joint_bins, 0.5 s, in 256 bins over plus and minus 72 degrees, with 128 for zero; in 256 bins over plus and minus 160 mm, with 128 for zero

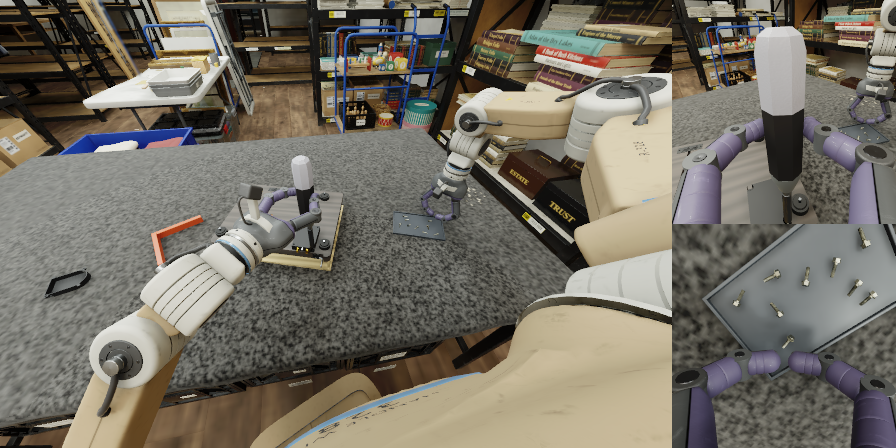R joints 114 62 -130 72 -72 20 87, 385 -542 781, -1 8 -100, 97 22 1, 5, tips 0 -11 130, 0 11 130. L joints 33 -6 -45 113 -22 -50 124, 421 -152 992, 56 -82 -12, -82 -57 1, 25, tips 0 21 145, 0 -20 146. Torso joints 386. Base. Head -29 46. Camera 104 -43 1256, 61 -34 -72, -49 -87 0

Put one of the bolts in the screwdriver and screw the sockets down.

128 128 128 128 128 128 128 11 128 128 128 128 128 128 128 128 128 128 127 128 128 20 128 128 128 128 128 129 128 128 128 128 128 128
